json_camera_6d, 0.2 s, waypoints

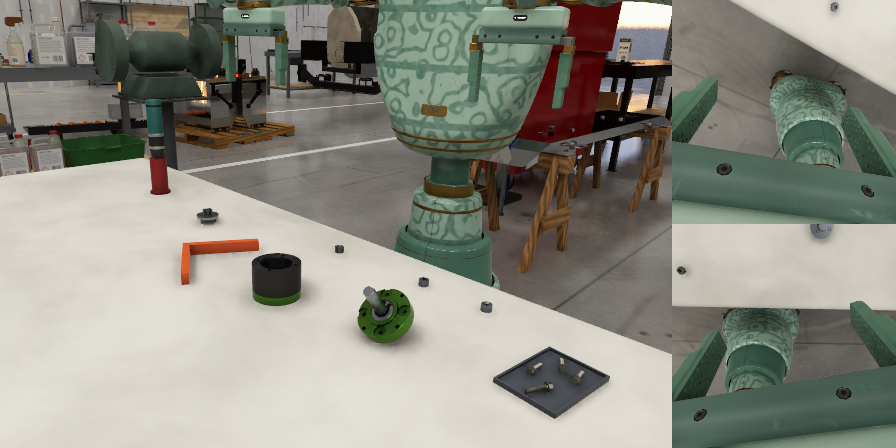R -154 -279 1020, -3 94 33, -85 -19 49, 110. L 261 -186 785, -2 95 33, -85 -19 49, 110. Base. Camera 367, 3 -94 -33
{"right": {"position": [-0.154, -0.279, 1.020], "rotation": [-0.522, 0.264, -0.811, -0.852, -0.194, 0.485], "gripper": 0.110}, "left": {"position": [0.261, -0.186, 0.785], "rotation": [-0.521, 0.266, -0.811, -0.853, -0.189, 0.486], "gripper": 0.110}, "base": [0.000, 0.000, 0.000]}

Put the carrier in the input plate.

{"right": {"position": [-0.154, -0.279, 1.020], "rotation": [-0.522, 0.264, -0.811, -0.852, -0.194, 0.485], "gripper": 0.110}, "left": {"position": [0.261, -0.187, 0.785], "rotation": [-0.521, 0.265, -0.811, -0.853, -0.188, 0.486], "gripper": 0.110}, "base": [0.024, 0.018, -0.037]}
